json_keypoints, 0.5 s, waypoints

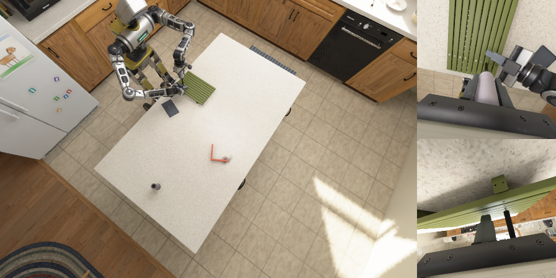R 480 -22 54, 19 79 -58, -97 24 0, 0. L 440 -17 185, 0 0 -100, -6 -100 0, 34. Base. Camera 1066 -690 1364, -13 27 -95, 85 53 4
{"right": {"points": [456.3, -117.3, 123.5, 489.3, -24.4, 54.4, 469.8, -19.6, 54.5]}, "left": {"points": [440.7, -16.6, 305.1, 438.5, -43.5, 185.1, 441.9, 10.2, 185.1]}, "base": [0.0, 0.0, 0.000]}

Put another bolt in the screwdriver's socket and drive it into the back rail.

{"right": {"points": [456.2, -117.4, 123.6, 489.2, -24.4, 54.5, 469.8, -19.7, 54.5]}, "left": {"points": [440.0, -16.0, 304.1, 437.8, -38.3, 184.2, 440.6, 5.4, 184.0]}}
